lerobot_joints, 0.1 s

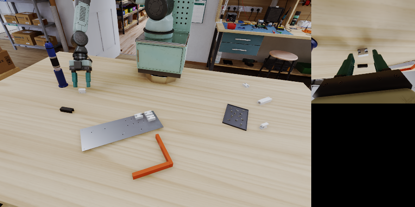R joints 98 68 40 116 -38 8 -59, 281 -360 798, 50 16 -85, -30 96 0, 54. Camera 897 161 1247, -77 -16 -61, -23 97 3
{"j1.pos": 98.4, "j2.pos": 68.5, "j3.pos": 39.8, "j4.pos": 115.9, "j5.pos": -37.9, "j6.pos": 7.6, "j7.pos": -59.4, "grip.pos": 57}

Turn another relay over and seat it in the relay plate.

{"j1.pos": 97.7, "j2.pos": 69.9, "j3.pos": 38.8, "j4.pos": 115.0, "j5.pos": -38.4, "j6.pos": 6.7, "j7.pos": -59.8, "grip.pos": 57}
